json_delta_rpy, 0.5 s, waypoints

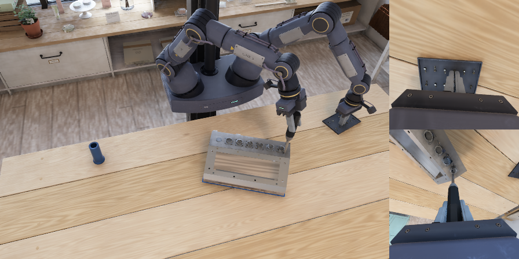R 567 117 267, 32 20 -93, -53 85 0, 28. L 412 494 15, 0 0 -100, 26 -97 0, 2. Base. Camera 1204 -411 1092, -64 17 -75, 27 96 -1

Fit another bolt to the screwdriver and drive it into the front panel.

{"right": {"position": {"x": -0.2, "y": 0.3, "z": -5.6}, "grip": 0.00}, "left": {"position": {"x": 0.4, "y": -0.7, "z": -1.0}, "rotation": {"roll": 0.0, "pitch": -0.1, "yaw": 0.0}, "grip": 0.00}, "base": {"forward": 0.0, "left": 0.1, "turn_left": 0.0}}
